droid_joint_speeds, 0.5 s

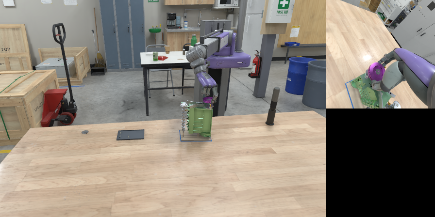R joints 31 90 252 32 -72 -63, 769 -313 220, -1 -1 -100, 89 46 -1, 53, tips 15 12 122, 24 81 123, 7 80 123, -8 29 64, -17 31 56. Torso joints 679. Base. Camera 1814 -654 659, -90 9 -42, 11 99 -1

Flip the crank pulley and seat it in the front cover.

[0.00, 0.00, 0.000, 0.00, 0.00, 0.00, 0.59, 0.000, -0.002, 0.000, 0.000, 0.000, 0.000, 0.000, 0.000, 0.000, 0.000, 0.000, 0.000, 0.000, 0.000, 0.000, 0.000, 0.000, 0.000, 0.000]
